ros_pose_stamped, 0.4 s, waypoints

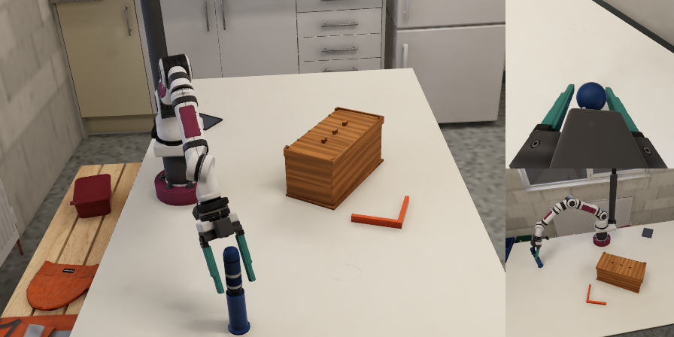R 208 -584 133, 25 -43 -87, -87 -50 0, 60. Camera 363 -1603 975, -8 87 -49, 100 5 -8
pose: {position: {x: 0.2079, y: -0.5839, z: 0.1331}, orientation: {x: 0.837, y: -0.482, z: 0.222, w: 0.129}}
gripper: {position: 0.0597}

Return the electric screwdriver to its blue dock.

pose: {position: {x: 0.1968, y: -0.5667, z: 0.1688}, orientation: {x: 0.837, y: -0.482, z: 0.222, w: 0.129}}
